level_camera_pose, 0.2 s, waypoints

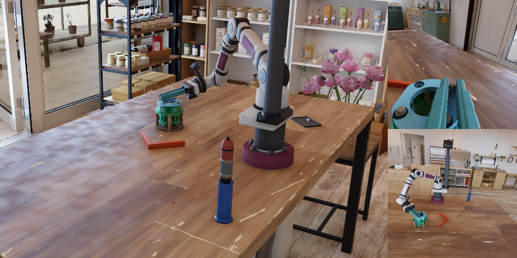R -105 548 1928, -90 22 -38, -39 2 92, 11. Camera 665, 1 33 94, 100 -3 0
R474637732410522462461502592011

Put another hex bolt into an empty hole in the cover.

R474637732410523462461502592026
